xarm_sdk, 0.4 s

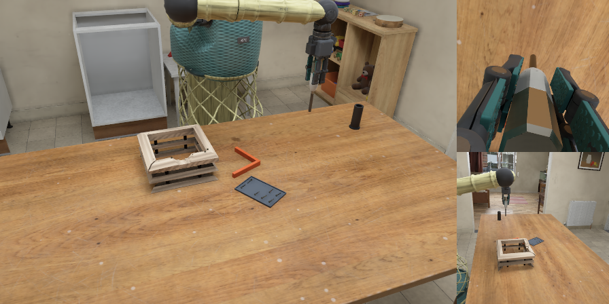R 655 51 285, -1 0 -100, 100 -8 -1, 31. Base. Camera 1705 -862 816, -74 39 -54, 46 89 1
arm.set_servo_cartesian([655.4, 51.5, 285.4, -179.3, -0.1, 85.3])
arm.set_gripper_position(237)
base.move(0.0, 0.0, 0.0)

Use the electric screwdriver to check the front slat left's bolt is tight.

arm.set_servo_cartesian([652.3, 145.4, 287.1, -179.3, -0.6, 72.8])
arm.set_gripper_position(3)
